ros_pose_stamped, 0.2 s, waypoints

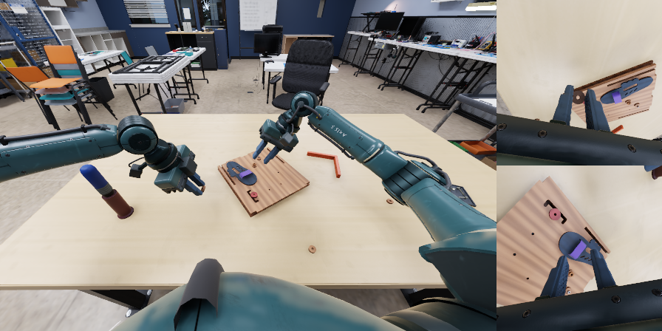R 525 -151 144, 10 50 -86, 16 85 50, 34. L 445 56 133, 8 -37 -93, 94 -28 19, 19. Base. Head -12 42. Camera 111 -18 495, 73 -16 -67, -21 -98 0
right_pose: {position: {x: 0.5246, y: -0.1506, z: 0.1444}, orientation: {x: 0.093, y: 0.961, z: 0.260, w: 0.026}}
right_gripper: {position: 0.0338}
left_pose: {position: {x: 0.4445, y: 0.0557, z: 0.1326}, orientation: {x: 0.795, y: 0.576, z: -0.077, w: 0.176}}
left_gripper: {position: 0.0187}
base: {forward: 0.0000, left: 0.0000, turn_left: 0.000}
head: {pan: -0.211, tilt: 0.729}

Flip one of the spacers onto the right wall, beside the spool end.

right_pose: {position: {x: 0.4439, y: -0.1469, z: 0.1841}, orientation: {x: 0.079, y: 0.875, z: 0.476, w: 0.042}}
left_pose: {position: {x: 0.4131, y: -0.0272, z: 0.1787}, orientation: {x: 0.651, y: 0.533, z: -0.398, w: 0.365}}
left_gripper: {position: 0.0000}
base: {forward: -0.0001, left: 0.0003, turn_left: 0.000}
